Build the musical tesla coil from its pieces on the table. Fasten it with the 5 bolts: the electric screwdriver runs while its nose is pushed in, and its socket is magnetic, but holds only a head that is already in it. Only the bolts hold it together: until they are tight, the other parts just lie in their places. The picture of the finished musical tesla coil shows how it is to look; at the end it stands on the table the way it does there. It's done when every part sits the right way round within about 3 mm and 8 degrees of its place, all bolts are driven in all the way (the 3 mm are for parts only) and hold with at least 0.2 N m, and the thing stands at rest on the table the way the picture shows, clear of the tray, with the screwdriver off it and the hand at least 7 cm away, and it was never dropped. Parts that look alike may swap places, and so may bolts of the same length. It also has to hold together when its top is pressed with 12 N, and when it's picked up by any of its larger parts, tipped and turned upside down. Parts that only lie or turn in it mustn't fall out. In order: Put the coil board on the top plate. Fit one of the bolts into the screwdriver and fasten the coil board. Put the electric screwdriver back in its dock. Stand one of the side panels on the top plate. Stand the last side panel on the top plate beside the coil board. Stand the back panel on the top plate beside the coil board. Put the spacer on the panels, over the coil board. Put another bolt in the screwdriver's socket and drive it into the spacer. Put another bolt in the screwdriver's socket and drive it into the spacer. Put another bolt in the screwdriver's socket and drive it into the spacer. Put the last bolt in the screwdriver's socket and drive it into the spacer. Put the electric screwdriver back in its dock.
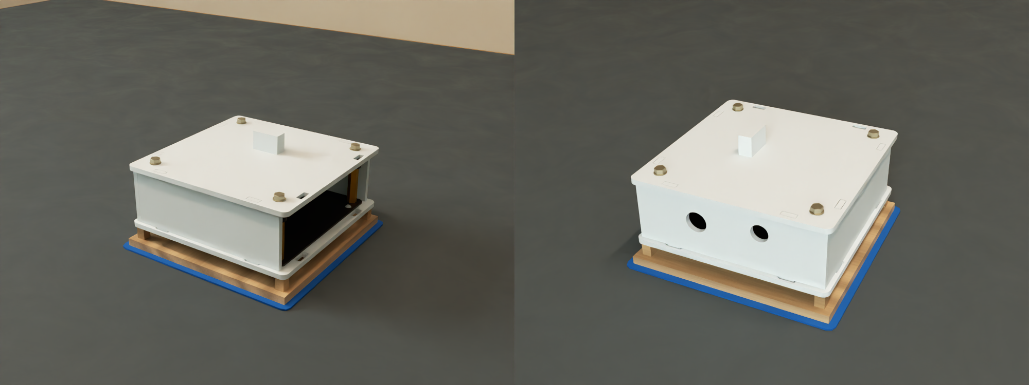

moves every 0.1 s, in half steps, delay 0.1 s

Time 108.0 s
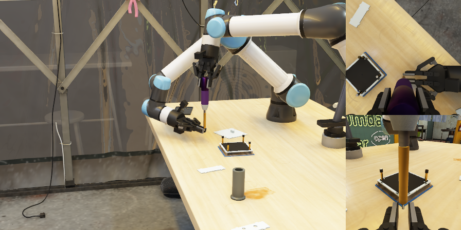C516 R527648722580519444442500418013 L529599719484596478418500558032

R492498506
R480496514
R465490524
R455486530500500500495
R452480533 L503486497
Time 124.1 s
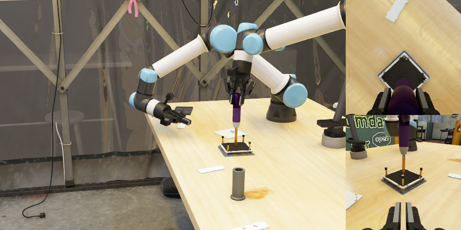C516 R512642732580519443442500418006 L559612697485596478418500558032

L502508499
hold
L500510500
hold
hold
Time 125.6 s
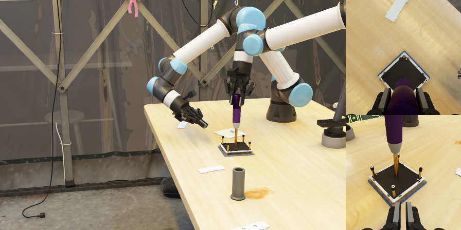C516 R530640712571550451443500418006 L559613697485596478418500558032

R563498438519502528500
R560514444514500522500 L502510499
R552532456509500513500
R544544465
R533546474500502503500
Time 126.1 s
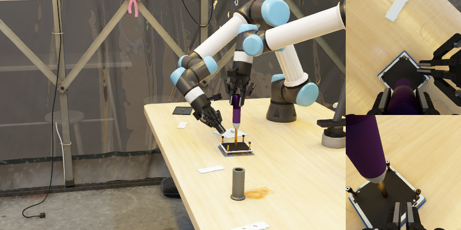C516 R547642696558570460443500418006 L560613697484596478418500558032

R521542485
R509532492 L500510500
R503526497
R500520500
hold
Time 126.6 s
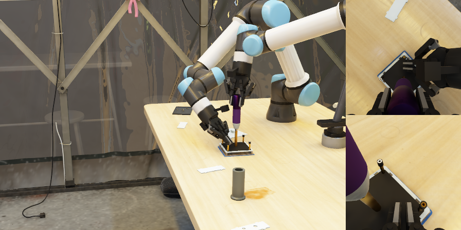C516 R552652692557571459442500418006 L559613697485596478418500558032

R500502500
R500500500
hold
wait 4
R500502500
R500504500
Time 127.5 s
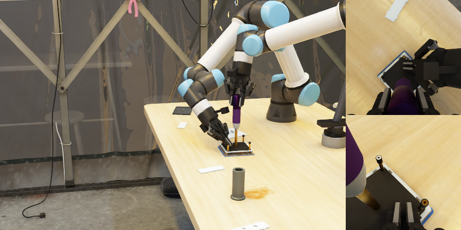C516 R552654692557571459442499418006 L559613697485596478418500558032

hold
R500504500
hold
R500504500
hold
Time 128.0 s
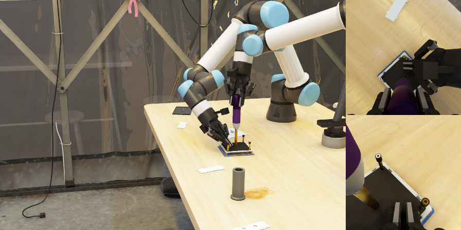C516 R552655692557571459442499418006 L559613697485596478418500558032

R501504502
hold
R501506502
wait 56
L502508499
L502502499
L502496499
L502492499
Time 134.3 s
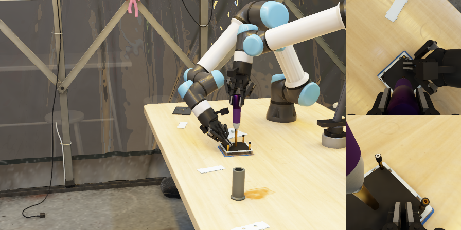C516 R552655692557571459442499418006 L560613697484596478418500558032

L502490499
L500484500
L500480500
L500484500
L500488500
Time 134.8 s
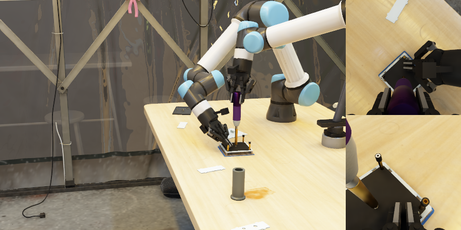C516 R552655692557571459442499418006 L560610697484596478418500558032

L498492501
hold
L500498500
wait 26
R500504500 L500496500
R500492500 L500482500
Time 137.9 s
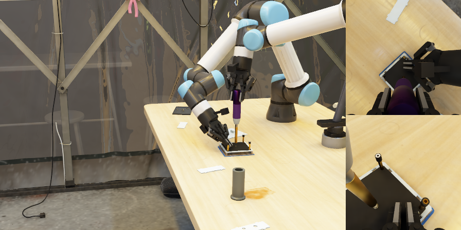C516 R552655692557571459442499418006 L560608697484596478418500558032

R495478504 L500466500
R482458513 L499444496
R468444524 L498430486
R456440538498494504500 L496432464
R451444550495486512507 L493442443
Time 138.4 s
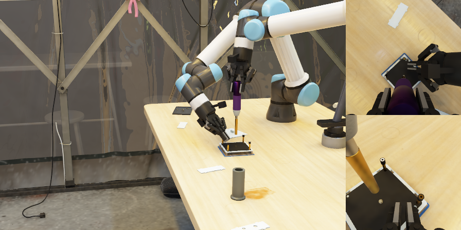C516 R548647695557571459442499418006 L559597696484596478418500558032

R451464568488474523500 L491460421
R454486581486462533514 L490480408
R456502587486454539500 L489492401
R460510589485448541506 L488496397
R460514589485446541500 L487496398
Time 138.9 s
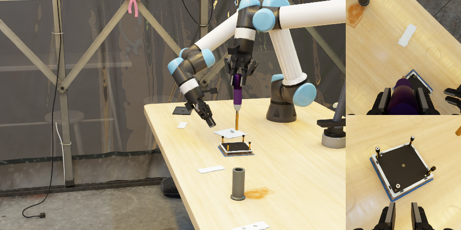C516 R535639714549580465469479407020 L557589674485596478418500558032

R462514588488446539507 L488496400
R460512589491444539500 L490496398
R460512589493442538507 L490496398
R459514590497440537500 L488494397
R460514592499440535506 L488494400
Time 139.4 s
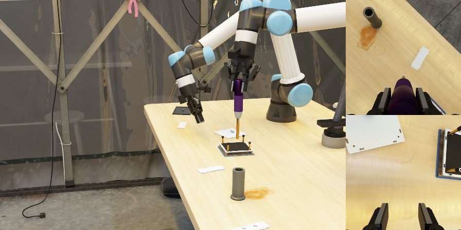C516 R525642739532592476528467410037 L554588646485596479418500558032

R462512591502440533500 L488496400
R460512592503438531507 L487496398
R459512590505436530500 L487496398
R461512586508438528507 L487496398
R462512582511442525500 L488496397
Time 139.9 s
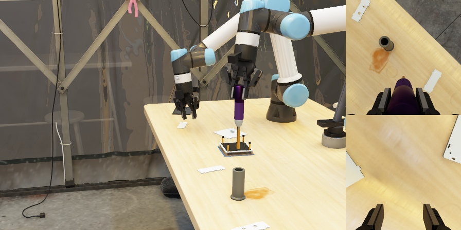C516 R514645763514598489580482442050 L550587618485596479418500558032

R467512573510450521500 L490496398
R477508554509462513500 L489498401
R485506534508476509500 L490506411
R493504516505488506500 L493528443
L498550476
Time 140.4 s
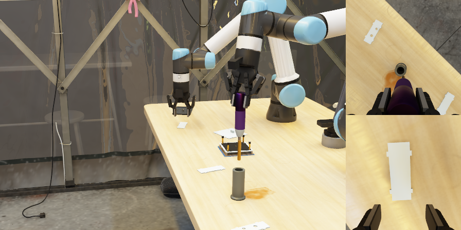C516 R506648780501600499598499479056 L547587591485596479418500558032

R500500500 L499560496
R499500498500500500500 L500560503
L500562503
R500500500 L501562502
L500554500
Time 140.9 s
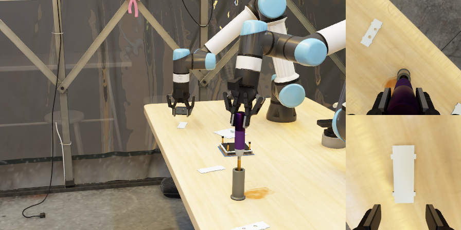C516 R506648781499600500598501480056 L547603588485596478418500558032

L498542501
L498530501
L501518502
L501510502
L500508500
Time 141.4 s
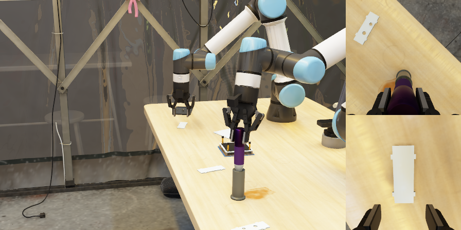C516 R506648781499600500598501480056 L547614588485596478418500558032

hold
hold
hold
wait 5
L500500500498500501530
hold
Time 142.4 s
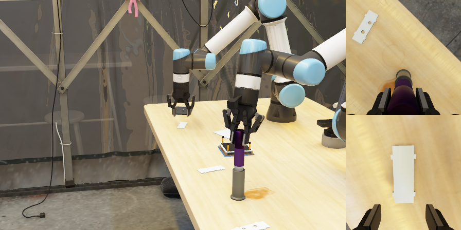C516 R506648781499600500598501480056 L547615588485596479418500558032

hold
hold
hold
hold
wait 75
R500502500500500500497
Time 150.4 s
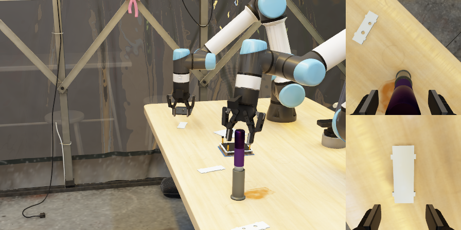C516 R506648781499600500598501480056 L547615588484596478418500558062

R500514500
R502530499500498500497
R502542496
R502546496500498500500
R502544499
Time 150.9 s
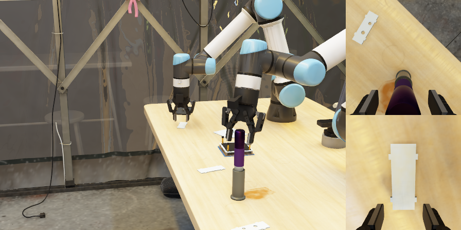C516 R506655780500600500598500481049 L547615588484596478418500558062

R501530502
R500514500
R500504500
hold
hold
hold
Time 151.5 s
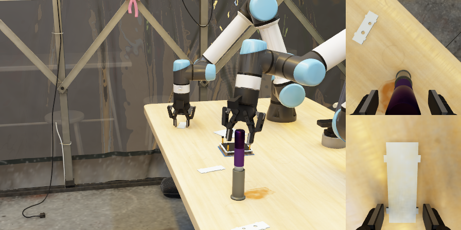C516 R506660780500600500598500482049 L547615588484596478418500558062

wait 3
R500502500
hold
R500504500
R500506500
R500506500
R500500500
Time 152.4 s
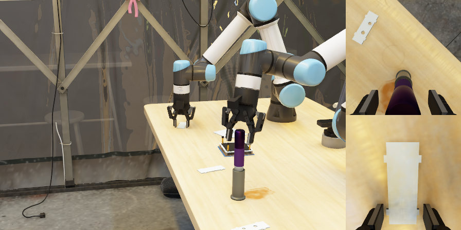C516 R506661780500600500598500482049 L547615588484596478418500558062

hold
hold
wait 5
R500498500500500500495
hold
R497500500501500502491
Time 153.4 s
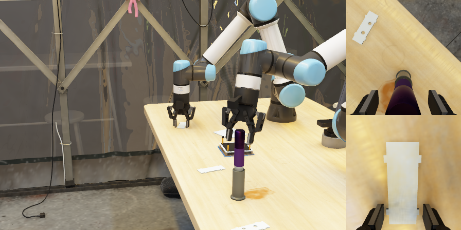C516 R506661780500600500598500482043 L547615588484596478418500558062

R500500500
hold
hold
R500500500500500500492
hold
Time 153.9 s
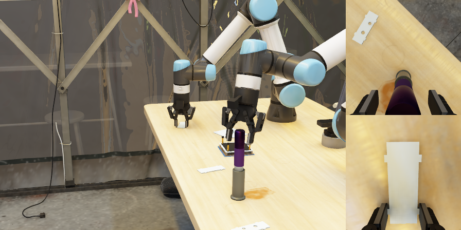C516 R506661780499600501598501482040 L547615588484596478418500558062

hold
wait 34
R500496500 L501496502
R500482500 L504482505
R502462496497502500500 L506466508
R508442488494506500500 L509448513
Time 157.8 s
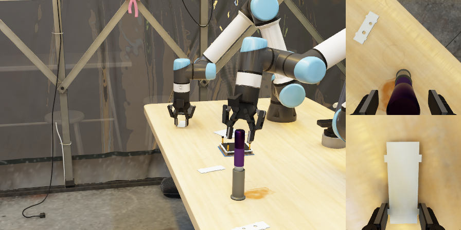C516 R506658780499600500598501482039 L548613589484596478418500558062

R520432475490514498500 L511442525503502500500
R535438452485526495500 L513452552509508498500
R549450434479536491500 L514472575515516495494
R557456425474540488500 L513490592520520496500
R557460422473542486500 L513502599524520498491
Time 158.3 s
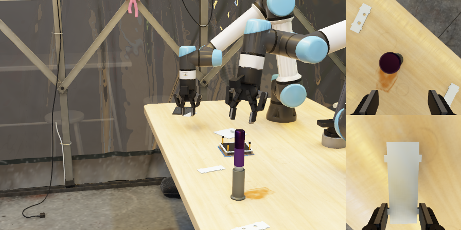C516 R515642768501599487592494460039 L551601602484598486423496564055

R560460420471542485500 L515504603524522498500
R559460421472542482500 L513504602526524499496
R559460424472540479500 L512506600526522499500
R559460421472540477500 L512506603525522502496
R559460421474540475500 L513506605525524502500
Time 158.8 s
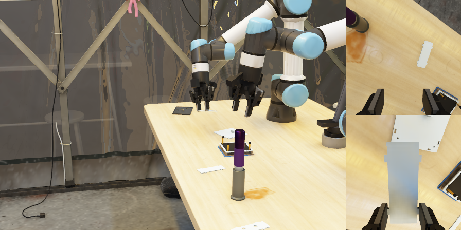C516 R531631747505592461567468433039 L554603630485598510437482576045

R559460421474538472500 L513506605527522504496
R559460421473536471500 L513506605525522505500
R557462422474534470500 L515504603525522508496
R554464428477532470500 L516504602526522506500
R546468437481526474500 L515504600526522506496
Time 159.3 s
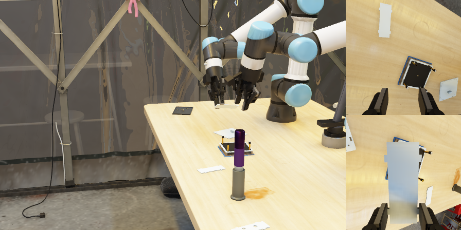C516 R547621725510579439530439426039 L558604658485593534455463581038

R533476456484518482500 L513506599526520509500
R521486472488512486500 L515506600525520510496
R508492488 L515506603526520512500
R502498496 L512506603526518512494
L513508599526518512500
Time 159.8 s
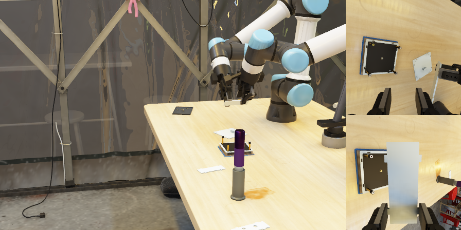C516 R554616717511571430512430430039 L562605686486582556474442578025

L511512590522516510500
L505520580518510508500
L500528568514506507500
L498532557510504505500
L496532545505502503500
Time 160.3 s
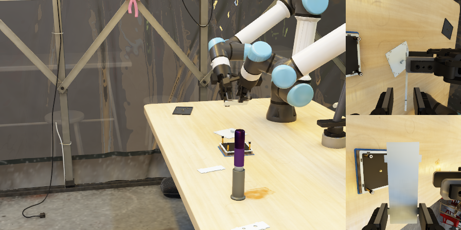C516 R554616717511571430512430430039 L564610708487572569487430571026

L495530534
L494522521
L497512508
hold
L500500500
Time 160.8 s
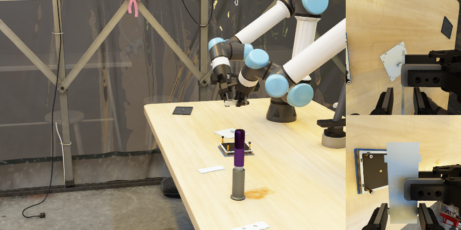C516 R554616717512571430512429430039 L563615714487571570488429570026

hold
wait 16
L500500500500502500490
hold
L500500500500500500500
hold
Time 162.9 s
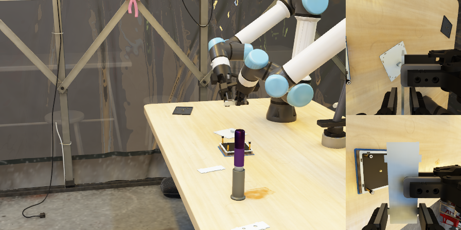C516 R554616717512571430512429430039 L563615714487570570489429569016

hold
L500500500500500500484
hold
hold
hold
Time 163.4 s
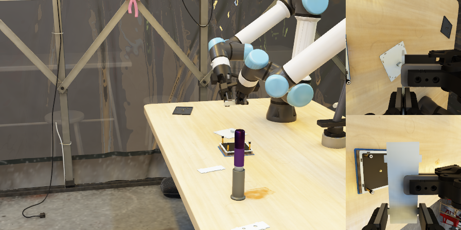C516 R554616717511571430512429430039 L563615714487570570488429569001

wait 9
R500500500500500500521
hold
hold
hold
hold
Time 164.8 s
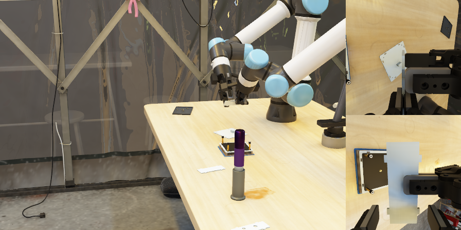C516 R554616717511571430512429430061 L563615714487570570488429569001

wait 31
R501496504
R499486514
R494474526
R488462539503500500500
R476458546513500502500
R452468549532500504500
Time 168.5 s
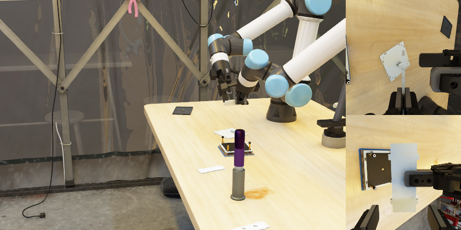C516 R552611722511571431513430430061 L563615714487570570488429569001

R430482547551498507500 L500504500494500500500
R414494541562498511500 L497516500486500499500
R409500538567500511500 L496530498471500496500
R415504533564500511500 L492546497452500496500
R428502527554500511500 L489560493439498497500
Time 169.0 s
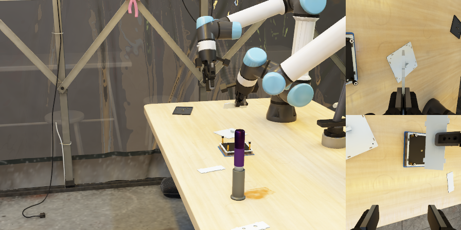C516 R534606735505595468516468407061 L563619714489578562488437577001

R447502519540500510500 L489564493432498495500
R467500510526500506500 L491566492432500495500
R484500503513500502500 L492562494442500497500
L495562497456500498500
L497560500476500500500
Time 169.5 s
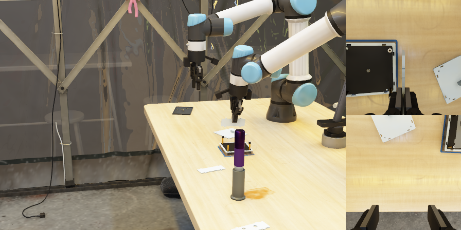C516 R521606739500600499517499401061 L560636712493599510486489598001

L499554498
L499544498
L500530500
hold
hold
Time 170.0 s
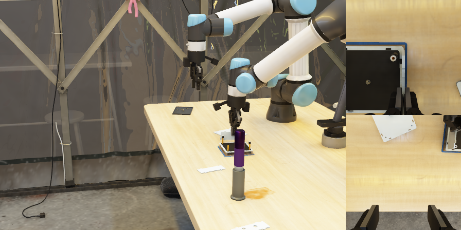C516 R521606739500600500517500401061 L559649712493600499486500599001

L500500500
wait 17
L502500499
L502502496
L500502494
L500506494
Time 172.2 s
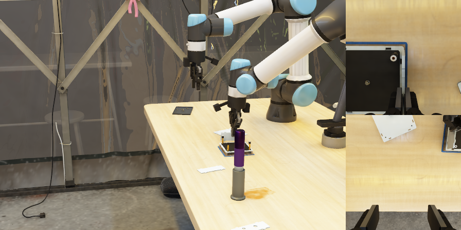C516 R521606739499600500517500401061 L559650712493600500486500599001

L502508499
L503508500
L504506502
L506506500
L507506502500500497500
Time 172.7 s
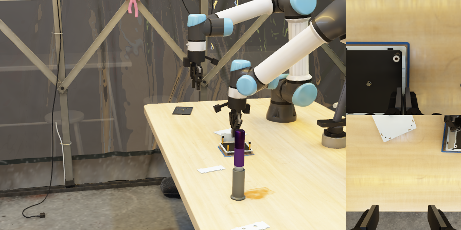C516 R521606739499600500517500401061 L560650711493600499486500599001

L504506502502500493500
L498506501501500492500
L497506500501500492500
L497506500500500494500
L497504500502500496500
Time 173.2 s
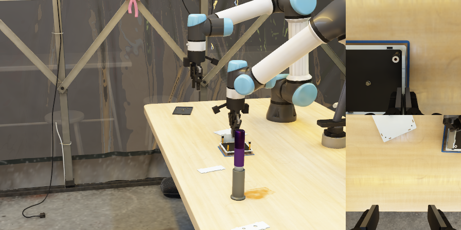C516 R521606739499600500517500401061 L560651711499600500486500599001

hold
L500504500
L502502499
L500502500
L500504500
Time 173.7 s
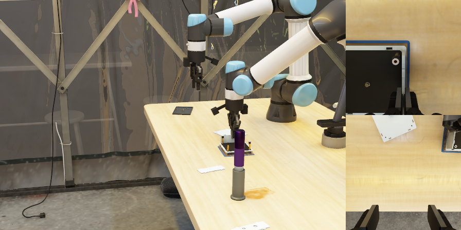C516 R521606739499600500517500401061 L559652711500600501486499599001

hold
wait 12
L500504500500500500514
L500504500500500500508
hold
hold
